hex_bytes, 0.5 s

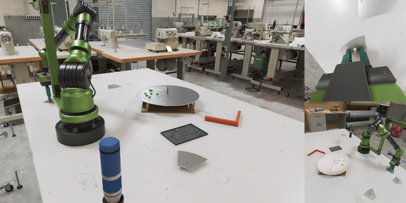R -499 385 1063, 0 100 0, 82 0 57, 28. Camera 401, 0 35 94, 100 -1 0

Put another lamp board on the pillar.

80780380F800800800FFF
